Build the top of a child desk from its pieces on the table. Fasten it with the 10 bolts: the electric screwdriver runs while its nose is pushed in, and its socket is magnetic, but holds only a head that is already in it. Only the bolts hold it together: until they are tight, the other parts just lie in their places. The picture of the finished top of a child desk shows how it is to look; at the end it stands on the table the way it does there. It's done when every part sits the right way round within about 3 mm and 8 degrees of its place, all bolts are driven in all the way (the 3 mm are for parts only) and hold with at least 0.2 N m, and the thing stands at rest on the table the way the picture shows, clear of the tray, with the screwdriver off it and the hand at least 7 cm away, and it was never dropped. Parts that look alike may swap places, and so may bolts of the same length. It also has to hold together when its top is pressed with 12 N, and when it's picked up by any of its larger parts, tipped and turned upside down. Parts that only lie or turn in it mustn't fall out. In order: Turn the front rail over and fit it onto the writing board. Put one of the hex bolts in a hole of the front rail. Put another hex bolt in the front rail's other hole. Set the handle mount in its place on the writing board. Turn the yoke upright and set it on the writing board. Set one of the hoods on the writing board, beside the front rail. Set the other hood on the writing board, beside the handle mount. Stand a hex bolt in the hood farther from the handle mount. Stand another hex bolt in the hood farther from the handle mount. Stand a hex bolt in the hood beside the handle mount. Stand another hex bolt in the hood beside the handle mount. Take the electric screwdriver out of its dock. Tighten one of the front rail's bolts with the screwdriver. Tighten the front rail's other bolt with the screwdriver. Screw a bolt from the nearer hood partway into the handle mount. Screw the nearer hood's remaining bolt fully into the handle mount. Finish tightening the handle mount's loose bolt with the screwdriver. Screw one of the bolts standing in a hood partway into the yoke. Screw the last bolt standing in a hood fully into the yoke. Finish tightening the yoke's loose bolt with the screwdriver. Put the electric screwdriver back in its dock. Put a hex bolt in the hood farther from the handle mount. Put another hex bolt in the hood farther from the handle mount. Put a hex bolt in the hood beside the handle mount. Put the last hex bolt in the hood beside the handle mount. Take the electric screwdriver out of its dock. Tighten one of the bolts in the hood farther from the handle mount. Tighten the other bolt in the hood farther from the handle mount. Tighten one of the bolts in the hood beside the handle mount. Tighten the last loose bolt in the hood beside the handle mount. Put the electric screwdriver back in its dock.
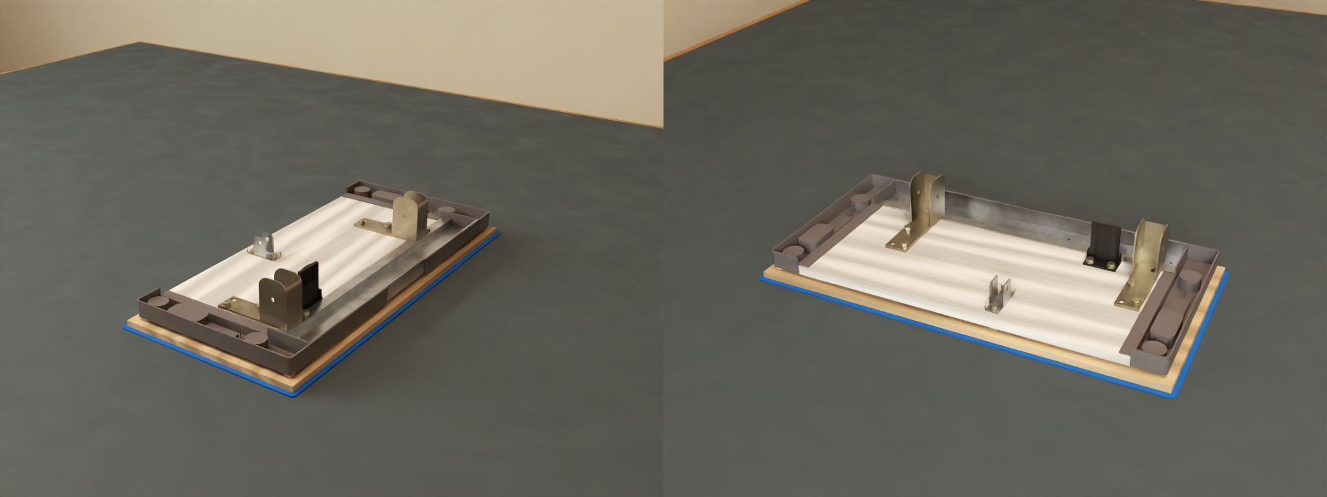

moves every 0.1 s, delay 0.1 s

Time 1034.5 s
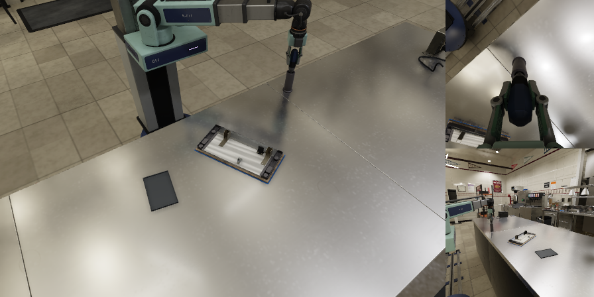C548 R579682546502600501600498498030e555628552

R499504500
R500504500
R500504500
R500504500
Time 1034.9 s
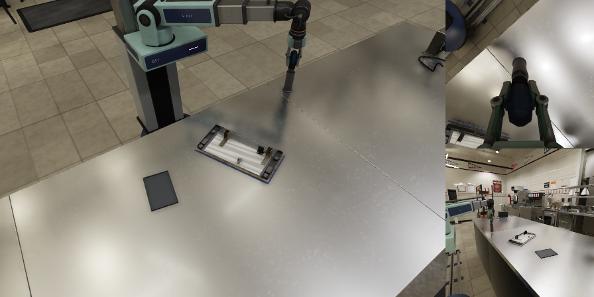C548 R579684546502600501600498498030e554630552

R500504500
R500505500
R500499500
hold
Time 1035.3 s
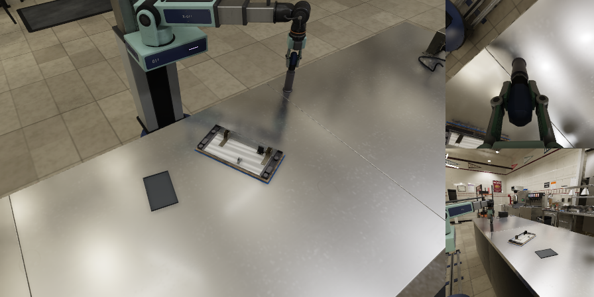C548 R579685546502600501600498498030e554630552

hold
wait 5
R500500500500500500522
hold
hold
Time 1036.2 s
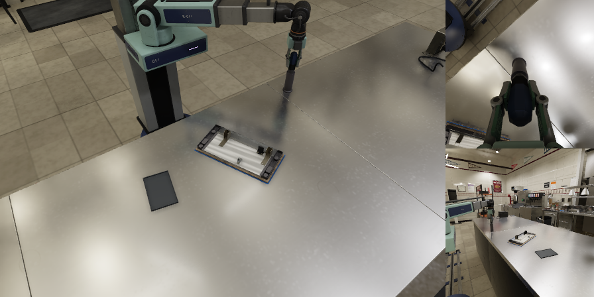C548 R579685546502600501600498498030e555630551

hold
hold
hold
R500498500
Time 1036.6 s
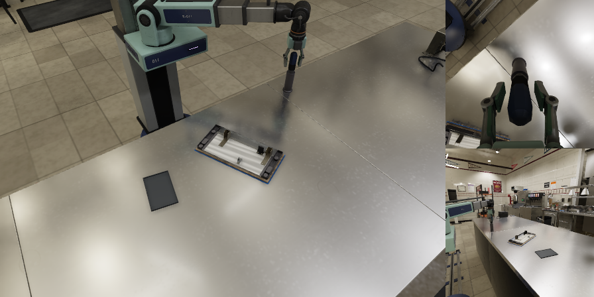C548 R579685546502600501600498498052e555630552

R500493500
R500485500
R500476500
R500467500
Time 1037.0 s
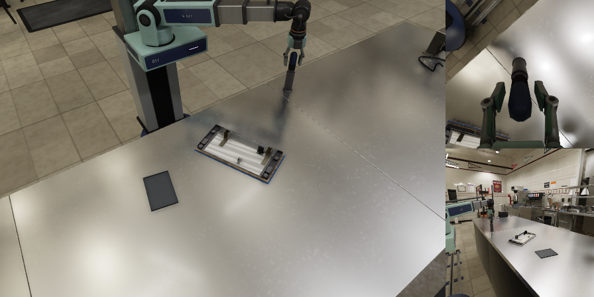C548 R579680546502600501600498498052e555627551

R499459500
R500456500
R500459500
R500466500
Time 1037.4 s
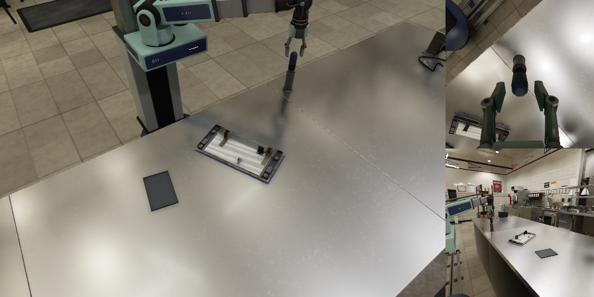C548 R579668546502600501600498498052e555615551

R500475500
R500484500
hold
hold
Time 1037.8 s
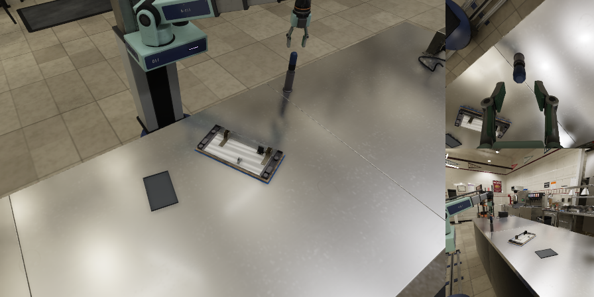C548 R579660546502600501600498498052e555609551

hold
hold
hold
hold
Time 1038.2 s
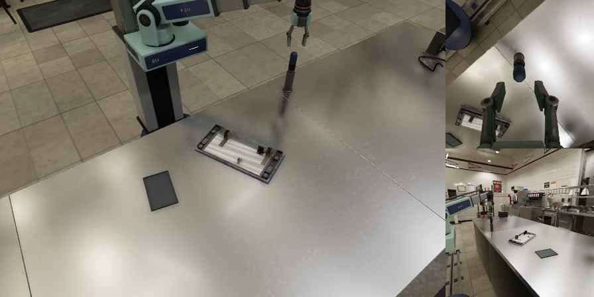C548 R579659546502600501600498498052e555609551

hold
hold
hold
hold
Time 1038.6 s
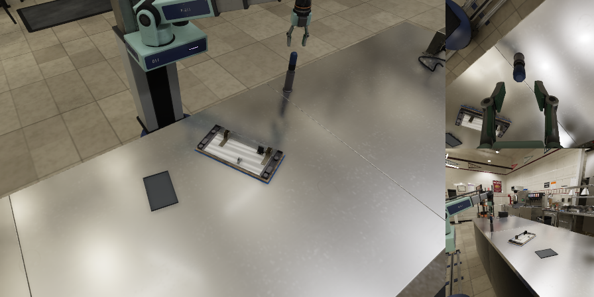C548 R579660546502600501600498498052e555609551

done
